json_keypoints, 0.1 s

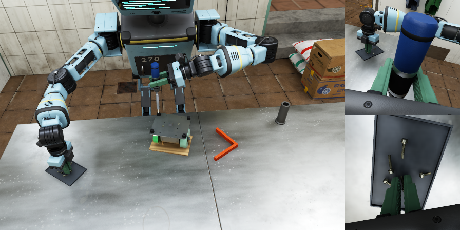R 654 -416 17, 0 0 -100, -98 21 0, 7. L 466 -38 297, 3 -97 -25, -100 -3 0, 31. Base. Camera 1383 -7 948, -74 3 -67, 7 100 -3
{"right": {"points": [654.0, -416.4, 136.7, 667.1, -419.2, 16.7, 640.8, -413.5, 16.7]}, "left": {"points": [462.0, 77.9, 327.4, 440.2, -39.1, 297.3, 491.3, -37.4, 297.4]}, "base": [0.0, 0.0, 0.000]}

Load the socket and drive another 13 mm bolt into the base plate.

{"right": {"points": [653.8, -417.1, 136.4, 667.7, -420.2, 16.4, 639.9, -414.1, 16.4]}, "left": {"points": [461.9, 78.1, 326.0, 455.3, -38.3, 295.7, 475.7, -37.7, 295.8]}}
